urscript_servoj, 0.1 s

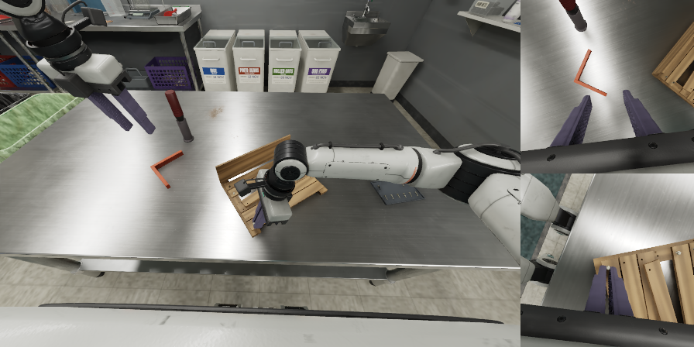R joints 74 23 -91 109 78 -74 -19, 358 16 37, -6 24 -97, 97 25 1, 6. L joints 99 59 -81 95 91 -96 26, 514 329 255, 20 -4 -98, -17 -98 1, 56. Torso joints 322. Base. Head 2 51. Camera 146 2 526, 63 2 -78, 3 -100 0
servoj([1.2982, 0.4036, -1.5969, 1.8951, 1.3678, -1.2840, -0.3363]) # right
rq_move(243) # right
servoj([1.7353, 1.0357, -1.4066, 1.6631, 1.5956, -1.6786, 0.4596]) # left
rq_move(143) # left
set_torso([0.322])
set_base([0.000, 0.000, 0.0000])
set_head([0.0292, 0.8877])

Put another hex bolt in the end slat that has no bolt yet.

servoj([1.2951, 0.4017, -1.5987, 1.8853, 1.3661, -1.2808, -0.3443]) # right
rq_move(255) # right
servoj([1.7347, 1.0347, -1.4070, 1.6609, 1.5953, -1.6782, 0.4584]) # left
set_base([0.000, 0.000, 0.0001])
set_head([0.0275, 0.8877])
